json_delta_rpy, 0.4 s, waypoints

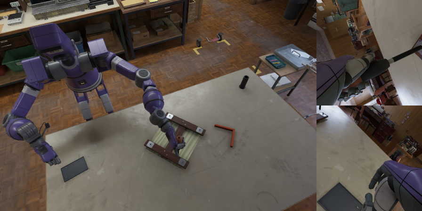R 559 -211 172, 0 0 -100, 94 35 0, 4, tips 18 33 106, 18 61 108, 6 43 74, -10 40 66. L 783 464 217, 47 82 -33, -85 52 9, 0, tips 65 -96 79, 21 -30 71, 5 -26 64, -11 -25 57. Base. Camera 1136 202 1119, -58 19 -79, 37 93 -5

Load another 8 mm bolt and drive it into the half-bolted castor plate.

{"right": {"position": {"x": -0.6, "y": -0.3, "z": 0.2}, "thumb": {"thumb_x": 0.0, "thumb_y": -0.3, "thumb_z": 0.5}, "index": {"index_x": 0.0, "index_y": -0.1, "index_z": -0.1}, "middle": {"middle_x": 0.0, "middle_y": 0.0, "middle_z": -0.1}, "ring": {"ring_x": 0.0, "ring_y": -0.4, "ring_z": 0.3}}, "left": {"position": {"x": 0.5, "y": 1.2, "z": -21.7}, "rotation": {"roll": -0.4, "pitch": -0.3, "yaw": 0.2}, "thumb": {"thumb_x": -0.5, "thumb_y": -0.6, "thumb_z": 0.7}, "index": {"index_x": 0.0, "index_y": 0.0, "index_z": -2.7}, "middle": {"middle_x": 0.3, "middle_y": -3.4, "middle_z": -3.5}, "ring": {"ring_x": -0.5, "ring_y": -2.1, "ring_z": -3.7}}, "base": {"forward": -0.1, "left": 0.1, "turn_left": 0.0}}
